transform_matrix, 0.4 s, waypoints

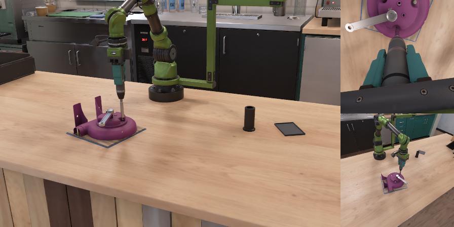R 461 45 216, 0 0 -100, -97 -25 0, 33. Camera 1647 825 614, -84 -41 -36, -43 90 -2
matrix: 0.248 -0.969 -0.002 0.461 -0.969 -0.248 0.004 0.045 -0.004 0.001 -1.000 0.216; gripper: 0.033

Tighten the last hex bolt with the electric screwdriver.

matrix: 0.248 -0.969 -0.001 0.463 -0.969 -0.248 0.004 0.044 -0.004 0.000 -1.000 0.213; gripper: 0.000
